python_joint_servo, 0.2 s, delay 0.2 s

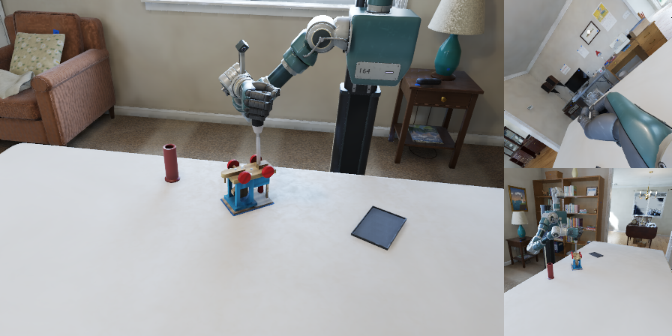R joints -3 40 26 120 92 -47 53, 498 -251 311, 35 94 -5, 94 -35 4, 0, tips 35 65 103, 20 41 65, 5 39 66, -9 33 65, -22 30 65. Torso joints 641. Base. Camera 1398 -189 662, -85 -13 -51, -15 99 1
arm.servo_j([-0.049, 0.695, 0.458, 2.099, 1.600, -0.823, 0.917])
arm.gripper.move(0.000)
arm.move_thumb(0.035, 0.065, 0.103)
arm.move_index(0.020, 0.041, 0.065)
arm.move_middle(0.005, 0.039, 0.066)
arm.move_ring(-0.009, 0.033, 0.065)
arm.move_little(-0.022, 0.030, 0.065)
torso.move(0.641)
base.move(0.000, 0.000, 0.000)

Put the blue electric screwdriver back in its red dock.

arm.servo_j([-0.061, 0.566, 0.580, 2.015, 1.830, -0.860, 0.772])
arm.move_thumb(0.034, 0.068, 0.101)
arm.move_index(0.021, 0.046, 0.055)
arm.move_middle(0.005, 0.044, 0.055)
arm.move_ring(-0.011, 0.040, 0.048)
arm.move_little(-0.024, 0.040, 0.045)
